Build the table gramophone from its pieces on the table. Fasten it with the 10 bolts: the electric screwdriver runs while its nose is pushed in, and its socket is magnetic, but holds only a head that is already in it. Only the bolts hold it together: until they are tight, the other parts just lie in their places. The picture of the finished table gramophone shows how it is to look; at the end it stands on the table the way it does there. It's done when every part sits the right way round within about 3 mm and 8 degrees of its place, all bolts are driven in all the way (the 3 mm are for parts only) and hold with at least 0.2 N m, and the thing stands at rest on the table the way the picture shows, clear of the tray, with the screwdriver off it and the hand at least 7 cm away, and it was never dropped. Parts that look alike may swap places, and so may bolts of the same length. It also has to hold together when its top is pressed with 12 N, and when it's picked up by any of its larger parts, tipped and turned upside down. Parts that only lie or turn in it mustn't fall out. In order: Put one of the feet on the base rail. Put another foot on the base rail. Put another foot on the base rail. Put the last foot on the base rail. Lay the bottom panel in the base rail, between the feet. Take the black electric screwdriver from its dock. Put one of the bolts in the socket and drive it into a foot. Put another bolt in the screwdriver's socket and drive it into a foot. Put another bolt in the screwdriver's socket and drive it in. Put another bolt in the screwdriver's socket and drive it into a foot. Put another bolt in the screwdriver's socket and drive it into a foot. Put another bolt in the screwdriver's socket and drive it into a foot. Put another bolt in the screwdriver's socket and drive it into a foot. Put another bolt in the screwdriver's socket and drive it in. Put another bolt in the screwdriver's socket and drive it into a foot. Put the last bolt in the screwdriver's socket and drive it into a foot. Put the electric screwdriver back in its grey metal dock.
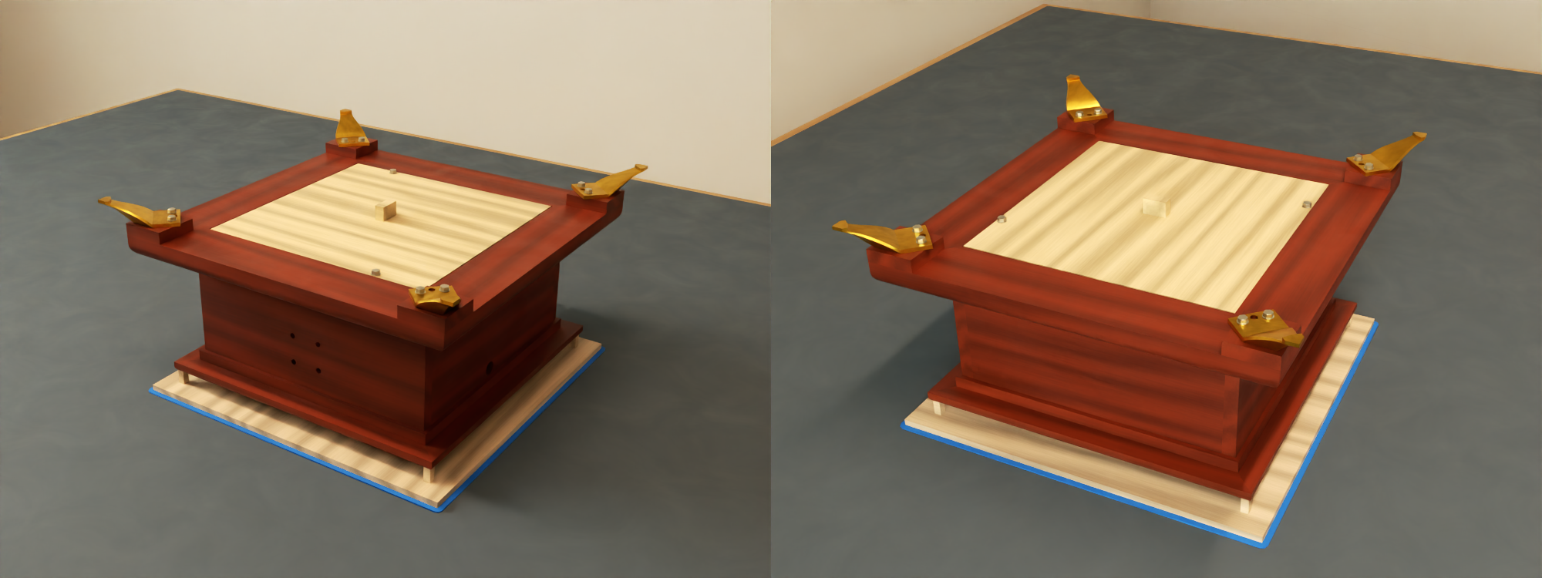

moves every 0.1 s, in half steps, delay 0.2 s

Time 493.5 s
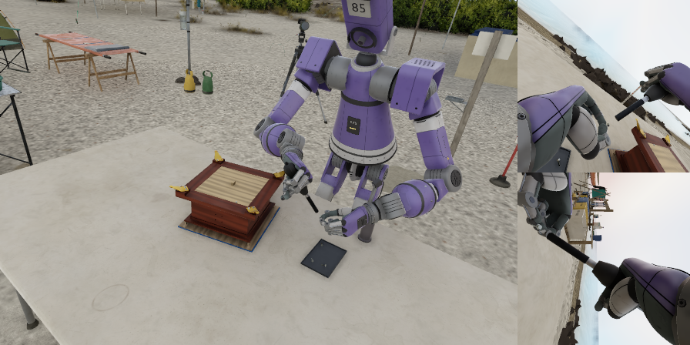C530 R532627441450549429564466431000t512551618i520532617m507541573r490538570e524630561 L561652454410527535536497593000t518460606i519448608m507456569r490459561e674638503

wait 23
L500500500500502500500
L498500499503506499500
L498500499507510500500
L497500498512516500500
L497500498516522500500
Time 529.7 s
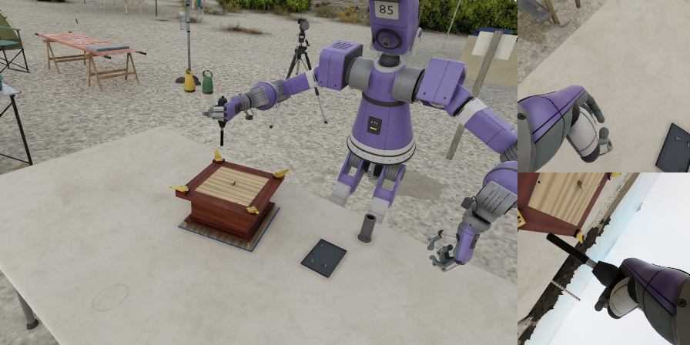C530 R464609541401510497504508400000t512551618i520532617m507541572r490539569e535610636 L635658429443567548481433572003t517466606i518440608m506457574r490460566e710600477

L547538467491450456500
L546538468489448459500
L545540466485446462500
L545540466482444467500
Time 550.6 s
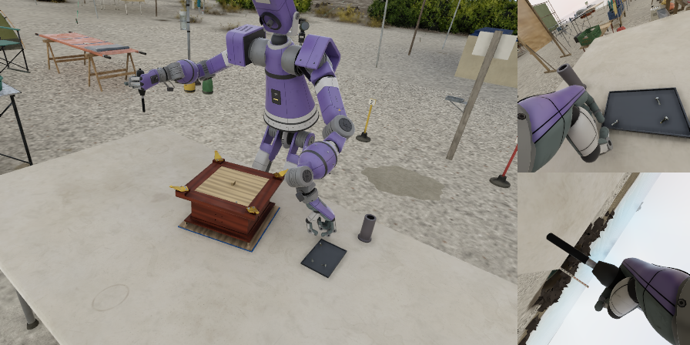C530 R370609615401510498503508400000t512551618i520532617m507541572r490539569e441610709 L569687476491598483400492506003t518466606i518440608m507457574r490460566e588618547

hold
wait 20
L501502498501506498500t499506501i499495500
L503502495502518497500t499507500i499494500
L504504489503534495500
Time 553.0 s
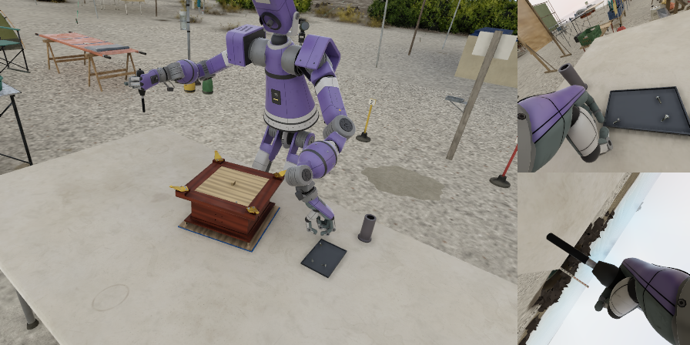C530 R370609615401510498503508400000t512551618i520532617m507541572r490539569e441610709 L569687477491598483400492506003t518466606i518440608m507457574r490460566e589618547

L506504485505550491500
L507506483506560490500
L509506480507566488500
L509508480507568488500e535480499
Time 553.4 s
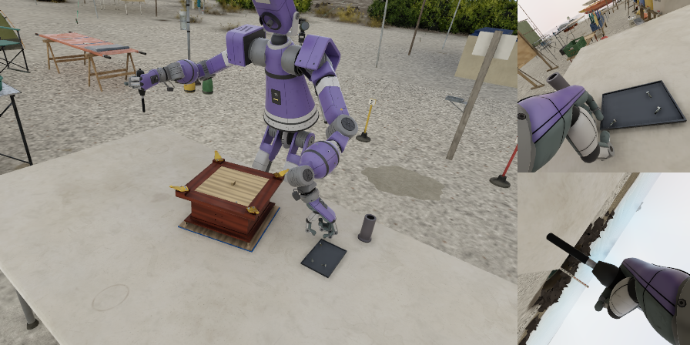C530 R370609615401510498503508400000t512551618i520532617m507541572r490539569e441610709 L570688475492599487405496530012t517473606i517434608m507457574r490460566e592617547

L508506482504564489500
L506504485504558489500
L504504489504544493500
L503506490502528497500
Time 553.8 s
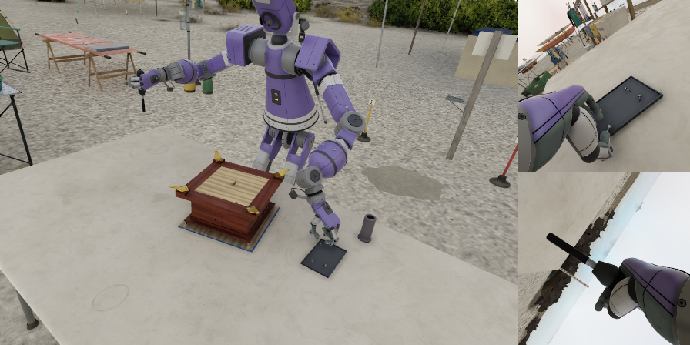C530 R370609615401510498503508400000t512551618i520532617m507541572r490539569e441610709 L572689471497600494426501567012t517473606i517434608m507457574r490460566e599614548

L502510497501514498500
L500512500501506498500
L500512500
L501510498
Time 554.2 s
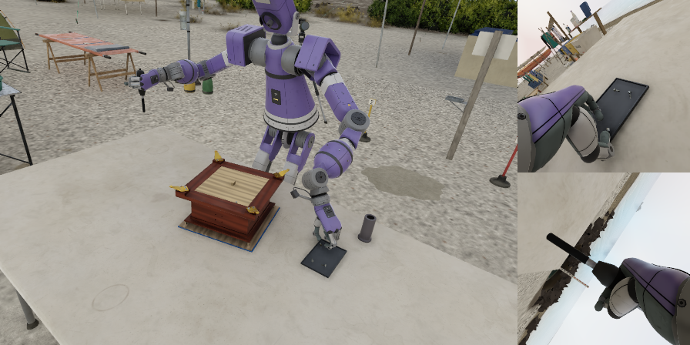C530 R370609615401510498503508400000t512551618i520532617m507541572r490539569e441610709 L573690469501600497449503586012t517473606i517434608m507457574r490460566e602612548

L503508499
L504506498
L506506497
L509506496
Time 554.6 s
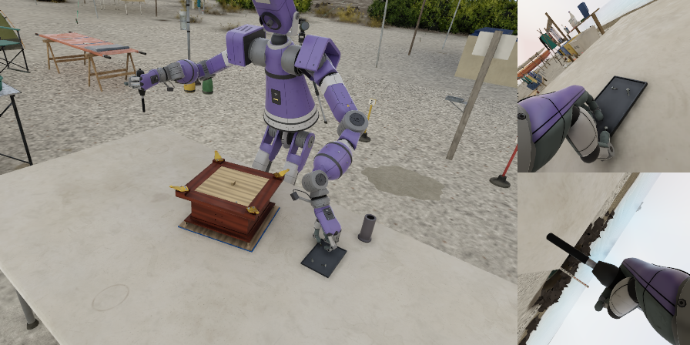C530 R370609615401510498503508400000t512551618i520532617m507541572r490539569e441610709 L573692469501600497450503587012t517473606i517434608m507457574r490460566e601613548

L510506494
L510506494
L510506494
L510506494t501501502
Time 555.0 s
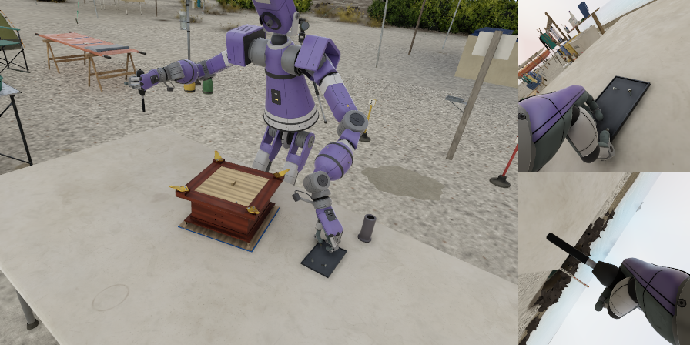C530 R370609615401510498503508400000t512551618i520532617m507541572r490539569e441610709 L575693468501600497450503586012t517473606i517434608m507457574r490460566e601613548

L510506494
L506504497
L502496501
L500486509t500495500i501505500
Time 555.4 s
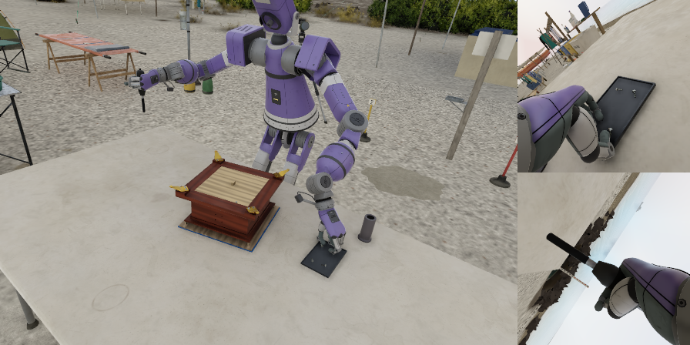C530 R370609615401510498503508400000t512551618i520532617m507541572r490539569e441610709 L577693467501600497450503587012t517472606i517434608m507457574r490460566e601613548

L505476519t500494499
L514468531i501505499
L522458547i500502500
L522458547i500501500e559448510
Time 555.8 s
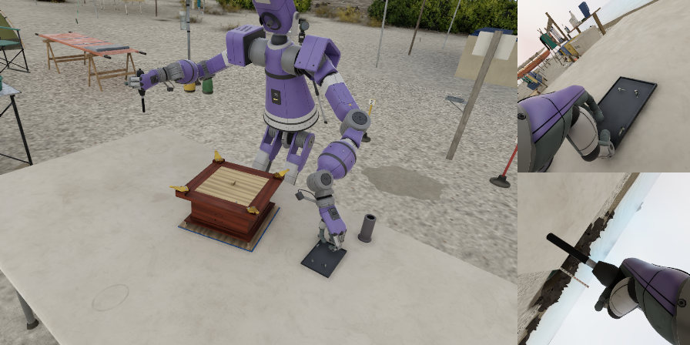C530 R370609615401510498503508400000t512551618i520532617m507541572r490539569e441610709 L577691468501600497450503587009t518471607i518436608m507457574r490460566e604611549

L517470535t500502500i500501500
L510482522t500500499i500503499m500500498r500500499
L504494509m500500497r500500497
Lm500500497
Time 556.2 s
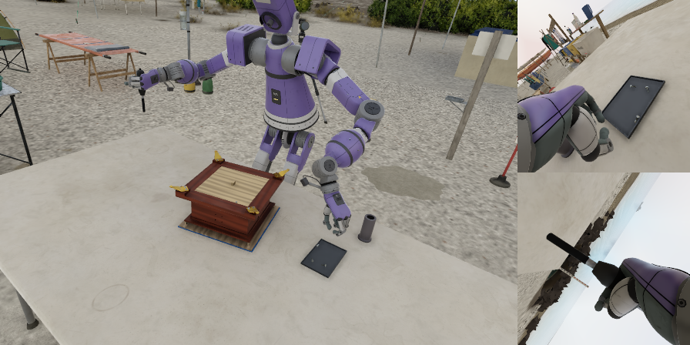C530 R370608615401510498503508400000t512551618i520532617m507541572r490539569e441610709 L581682477501600496450504586004t518467606i518440608m507457574r490460566e615602551

Lt500499501i500498501m500500502r500500502
Lm500500502r500500503
hold
Lm499499501
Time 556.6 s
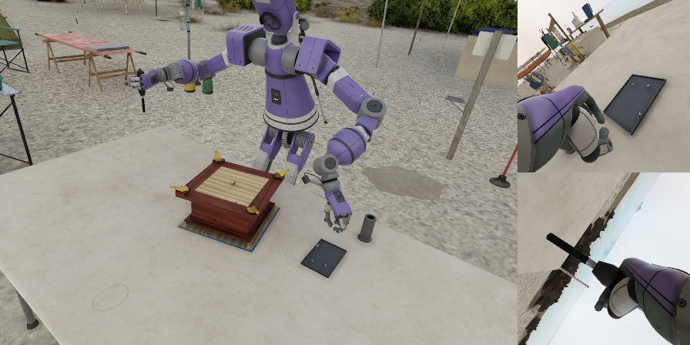C530 R370609615401510498503508400000t512551618i520532617m507541572r490539569e441610709 L582681479501600497450503586003t518467606i518442607m507457572r490460564e617601551

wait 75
Lt500501500i500499500
L492506491500494500500t500506500i499494499
L478514478500488500500
L465526464500480500500
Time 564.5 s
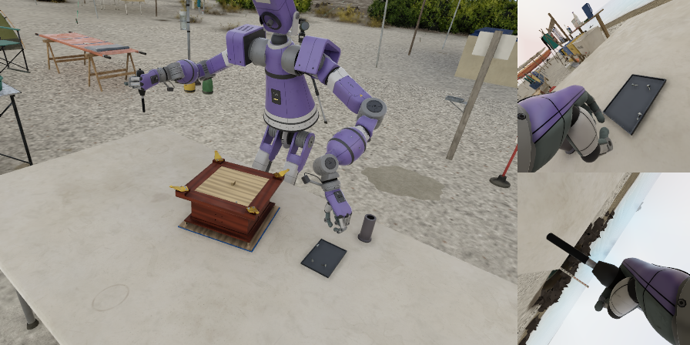C530 R370609615401510498503508400000t512551618i520532617m507541572r490539569e441610709 L582681479501600497450503586004t518466606i518439608m506456574r490460566e617601551

L457536455500472500500
L457534462500476500500
L466524471498482499500
L482516483498490499500
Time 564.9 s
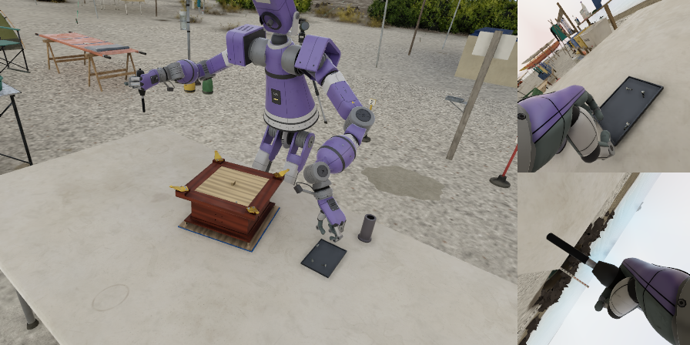C530 R370609615401510498503508400000t512551618i520532617m507541572r490539569e441610709 L575687472501600498438502578012t518472606i518434607m506456574r490460566e603611548

L492512493
L498510499498498499500
L499510502
L502510501
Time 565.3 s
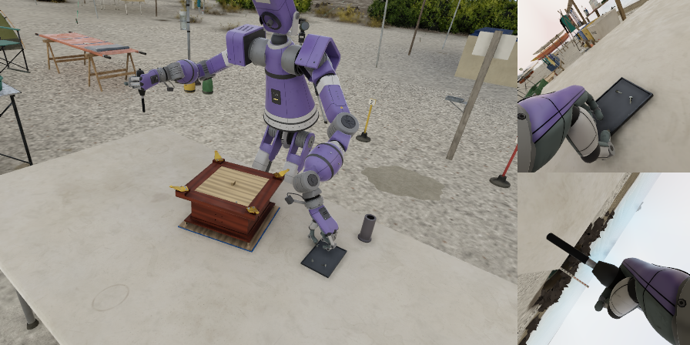C530 R370609615401510498503508400000t512551618i520532617m507541572r490539569e441610709 L570691467501600498431502573012t518472607i518434607m506456574r490460566e591615546

L505506499
L506504497
L507504495t499501500
L509504496
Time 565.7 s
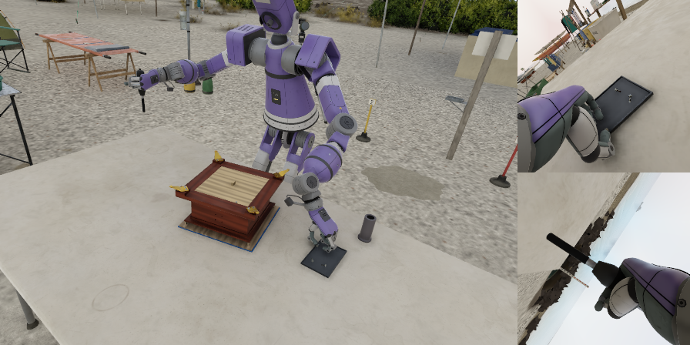C530 R370609615401510498503508400000t512551618i520532617m507541572r490539569e441610709 L570692467502600497431503572012t518472606i518434607m506456574r490460566e590616546

L510506494t499501501
L512506495
L512506495
L514508496500500500500
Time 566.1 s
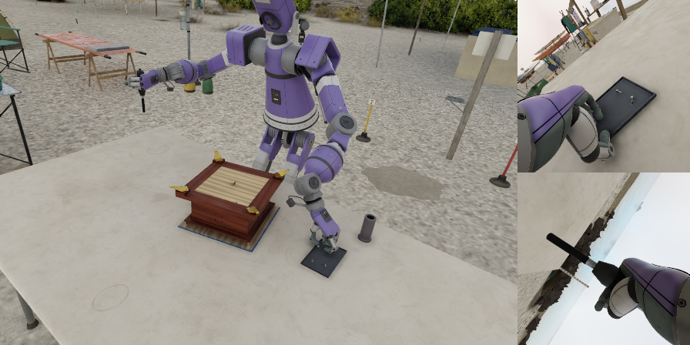C530 R370609615401510498503508400000t512551618i520532617m507541572r490539569e441610709 L572692466502600497431503572013t517472605i518434607m506456574r490460566e590616546

L512508495t500501502
L508502498
L502494501t500502502i500501500
L500486512i500505500
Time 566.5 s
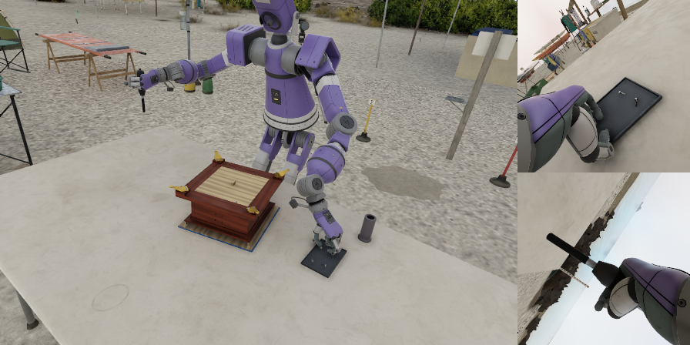C530 R370609615401510498503508400000t512551618i520532617m507541572r490539569e441610709 L574693465501600497431503572012t517472605i518434607m506456574r490460566e590615546

L501476523
L505466540t501500499i501505500
L508458555t501497499i500501500m500500499r500500499e569470512
L507460552t501495499i500501499m500500497r500500497
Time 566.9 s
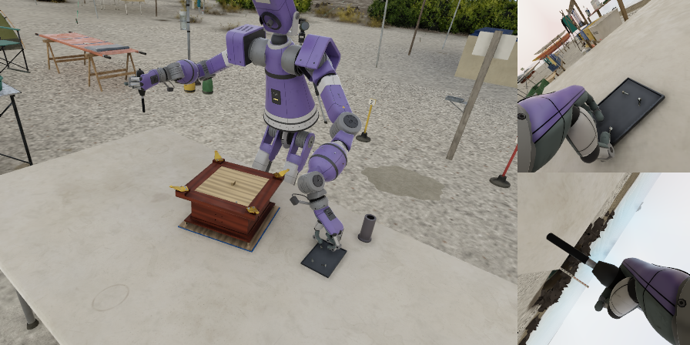C530 R370609615401510498503508400000t512551618i520532617m507541572r490539569e441610709 L574690467502600497431503572012t517474607i518437608m506456574r490460566e595614547

L507470541
L503486523i500501499m500500497r500500497
L500494507i500501500m500500497r500500497
Lt500499500i500501500r500499498
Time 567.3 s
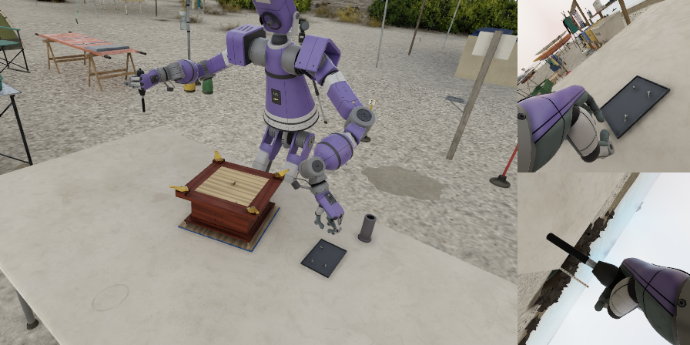C530 R370609615401510498503508400000t512551618i520532617m507541572r490539569e441610709 L576682477502600497431503572008t518470606i518439607m506456572r490460564e607609549

Lt500499500i500501500
Lt500498500i500502500
Lm500500499
Lr500500499
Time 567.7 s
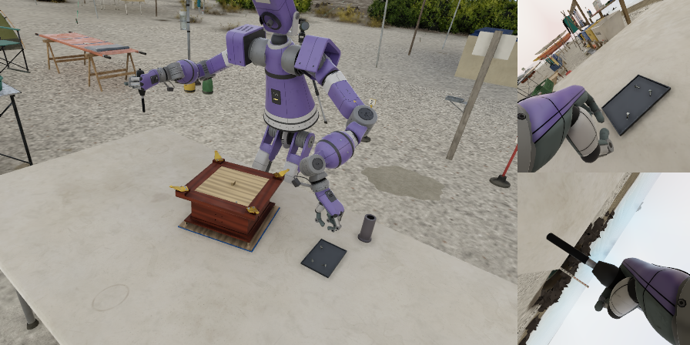C530 R370609615401510498503508400000t512551618i520532617m507541572r490539569e441610709 L576681479502600497431503572004t518468606i518440607m506456569r490459561e608608549

Li500499501m500500503r500501502
Lm500500503r500501505
hold
Ri502492495 Lm500500502
Lm500500502
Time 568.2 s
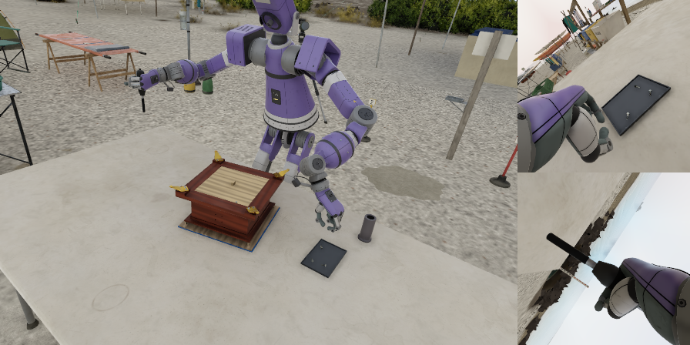C530 R370609615401510498503508400000t512551618i520532617m507541572r490539569e441610709 L576681479502600498431503572003t518466606i518440608m506457570r490460563e608608549

Ri502491494 Lm500500502
Lm500500502
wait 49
L500502500499496502500
L498504496498488503500
L492508493497476505500
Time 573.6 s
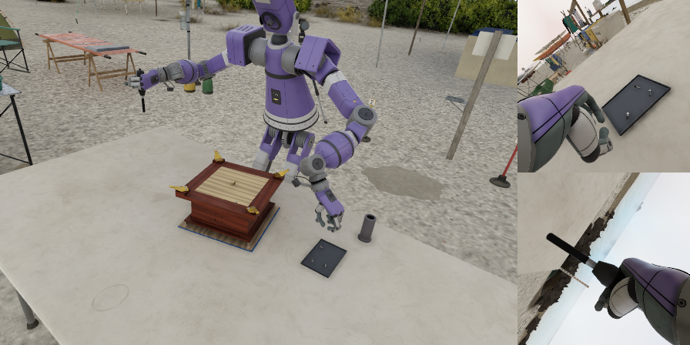C530 R370609615401510498503508400000t512551618i520532617m507541572r490539569e441610709 L576681479502600498431503572003t518466606i518440608m506457574r490460566e608608549

L487512490495464509500
L485514487491456511500
L483514486490450513500
L482516487492448514500
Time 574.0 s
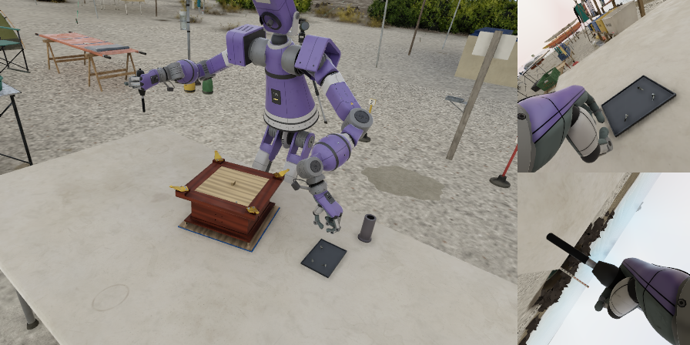C530 R370609615401510498503508400000t512551618i520532617m507541572r490539569e441610709 L574683477498600495419501559003t518466606i518440608m506457574r490460566e603612548

L484514488493454512500
L487510490493464508500
L491508495495476504500
L495506497498486503500
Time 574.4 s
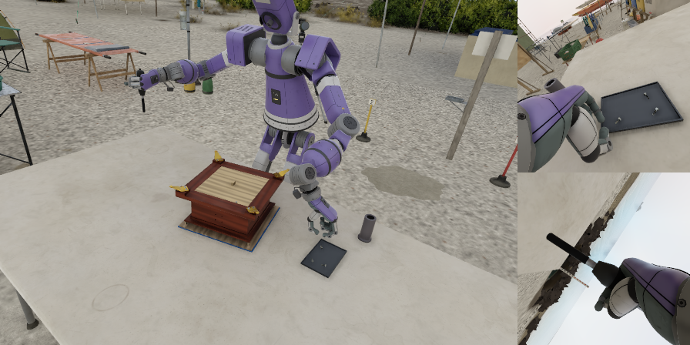C530 R370609615401510498503508400000t512551618i520532617m507541572r490539569e441610709 L570686474491599487404494526003t518466606i518440608m506457574r490460566e592617547

hold
hold
hold
hold
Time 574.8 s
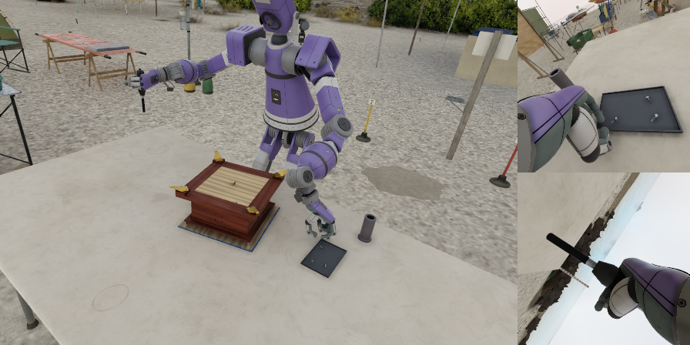C530 R370609615401510498503508400000t512551618i520532617m507541572r490539569e441610709 L569687473490598484401492514003t518466606i518440608m506457574r490460566e587618546

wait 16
L501500498t500498501i500502500
L506508490498504499500t500498500i500503499m500500499r500500499
L511516481498508499500t500498499m500500497r500500497
L515520478500508500500
L514520480500506500500t500500501i500499500m500500502r500500502
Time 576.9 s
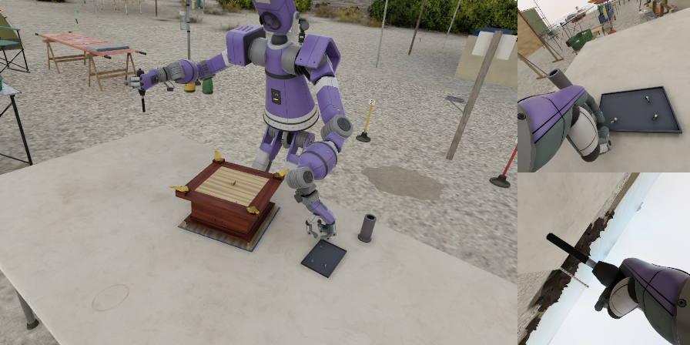C530 R370609615401510498503508400000t512551618i520532617m507541572r490539569e441610709 L569687472490598484401492514002t518465606i518441608m506457574r490460566e586618546

L510520487m500500502r500500503
L503518495m500500502
L501510498
L500504500
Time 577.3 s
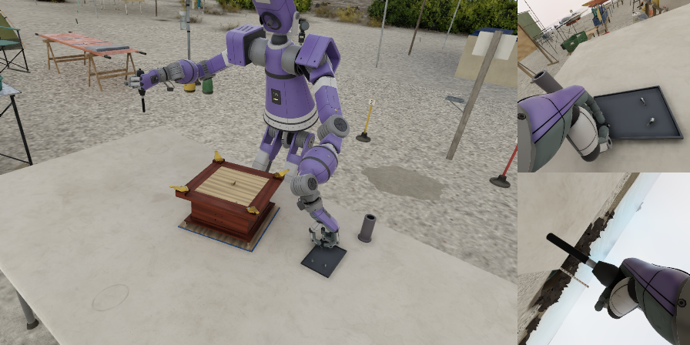C530 R370609615401510498503508400000t512551618i520532617m507541572r490539569e441610709 L572692468489598484402493519000t518464606i518442607m506457573r490460565e582618545

Li500500501
hold
Lt499501500m500499501
hold
L499502502
Lt500496500i500504500
Li500505500
hold
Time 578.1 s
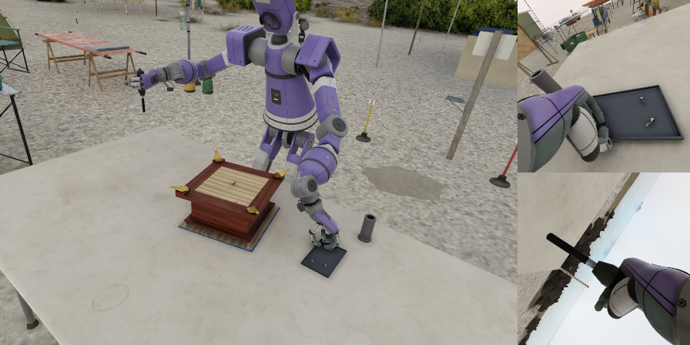C530 R370609615401510498503508400000t512551618i520532617m507541572r490539569e441610709 L572693468490598484402493519000t517464606i519442608m506456574r490460566e581618545

Lt500497500i501504500
hold
Lt500499500i500501500
Lt500499499i500501499m500500499r500500499
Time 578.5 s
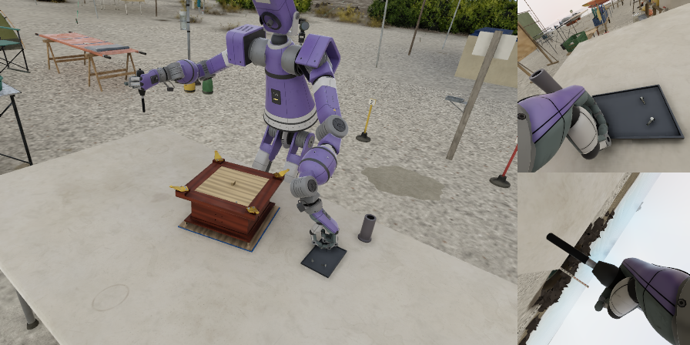C530 R370609615401510498503508400000t512551618i520532617m507541572r490539569e441610709 L572693468490598484402493519000t518460606i519446608m506456574r490460566e582618545

Lm500500497r500500497
Lt500498499i500503499
Lm500500497r500500497e499508506
Li500502499m500500497r500500497
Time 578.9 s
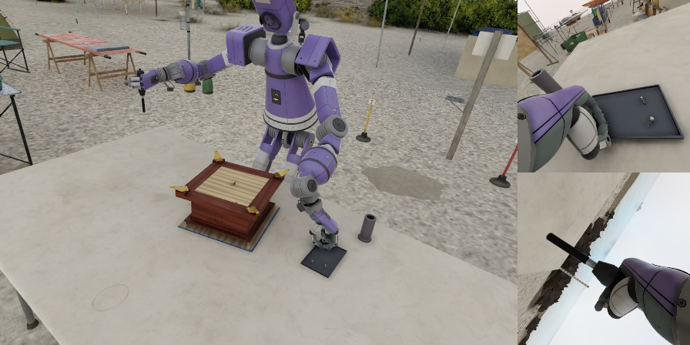C530 R370609615401510498503508400000t512551618i520532617m507541572r490539569e441610709 L572693468490598484402493519000t518460606i519447607m506456572r490459564e582618545

Lm500500497r500499498
hold
hold
hold
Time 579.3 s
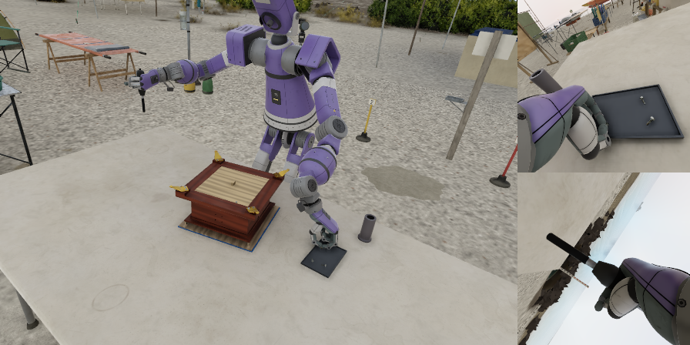C530 R370609615401510498503508400000t512551618i520532617m507541572r490539569e441610709 L572693468489598484402493520000t518460606i519447608m506456569r490459561e581619546

hold
hold
Lr500500499
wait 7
R504500493499498497500 L500490500501502503500
R513500482499498495500 L498472499
R520498470498496492500 L487456506507504508500
R525498461499492490500 L472446516514510520500
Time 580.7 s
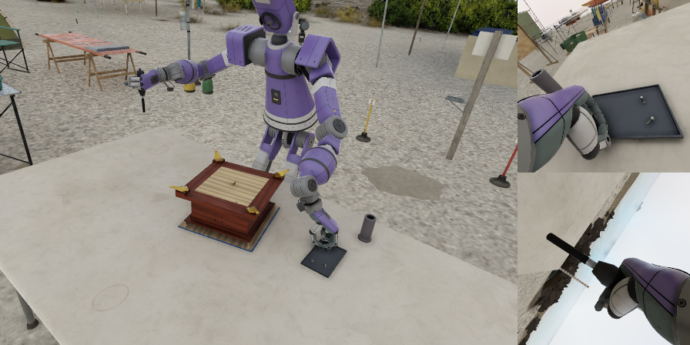C530 R370609614401510497504508400000t512551618i520532617m507541572r490539569e441610709 L572693468489598484402492520000t518460606i519447608m506456568r490459560e582619546

R532500452498490487500 L458436525521516528500
R539500444495490485500 L449432533526520535500
R540498438496490484500 L443430534527522538500
R540496438497488485500 L443432532527524538500
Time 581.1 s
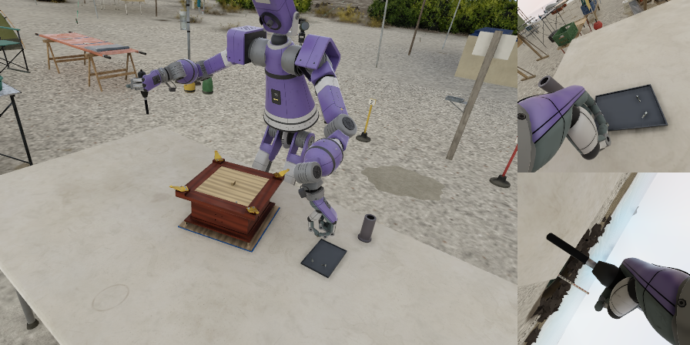C530 R374609608401515493508506401000t512551618i520532617m507541572r490539569e438610704 L567683471479597492405481524000t518460606i519447608m506456568r490459560e591616546

R541498436496488484500 L440430533522524538500
R539500439496488484500 L442432534516524537500
R540498438496488484500 L440430537511526536500
R541496440496488484500 L441432535507526536500e515494502
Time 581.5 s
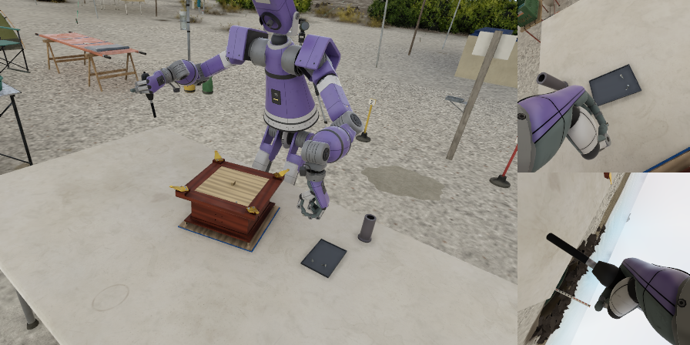C530 R384609592405527484517501401000t512551618i520532617m507541572r490539569e434613694 L552666480451586516421449534000t518460606i519447608m506456568r490459560e595613545

R542498439496488484500 L439434534504526537500
R540498438496488484500 L440434533501526538500
R540498438496488484500 L436436535500526537500
R538500441497490485500 L435440537498524536500
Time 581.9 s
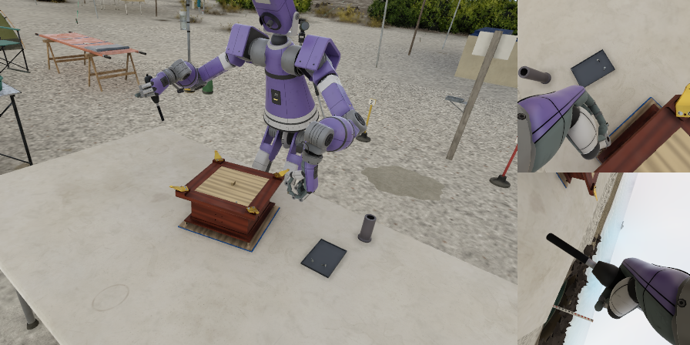C530 R393610578410537475525496403000t512551618i520532617m507541572r490539569e433617682 L539650488435570531445429544000t518460606i519447608m506456568r490459560e598612546

R538500441495490485500 L432446539495524536500
R536498440496488484500 L426458545490526538500
R537498438496488484500 L418478550484526537500
R537498438496488484500 L416494551477522535500
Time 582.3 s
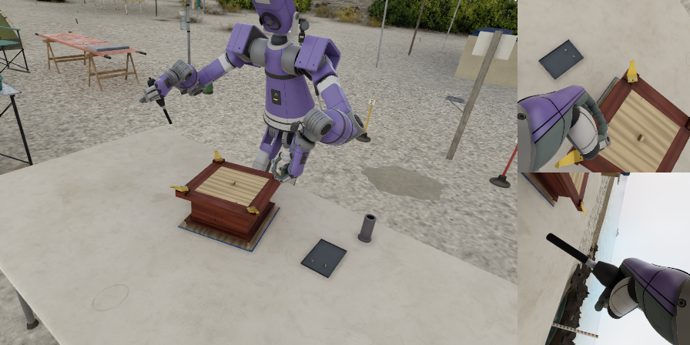C530 R402610565417545467532489406000t512551618i520532617m507541572r490539569e433620670 L524636496426552543474419554000t518460606i519447608m506456568r490459560e597615547

R537500438496488484500 L413504552474522533500
R539498439495488485500 L412506553469522533500
R540498438495488485500 L412506553463520532500
R542500439497488485500 L416506551460520530500
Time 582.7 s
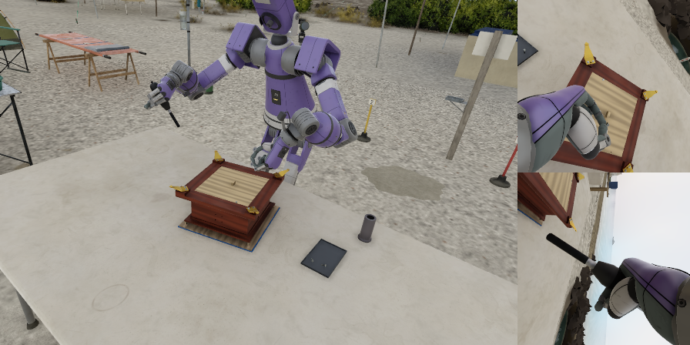C530 R410610551426553459538483409000t512551618i520532617m507541572r490539569e434621658 L505633508423540550506427568000t518460606i519447608m506456568r490459560e593623553

R542498439496488484500 L413506552460520530500
R540498438496490484500 L414506550460520530500
R537498438496490484500 L419502546463518525500
R538496441496488486500 L432496535474512517500
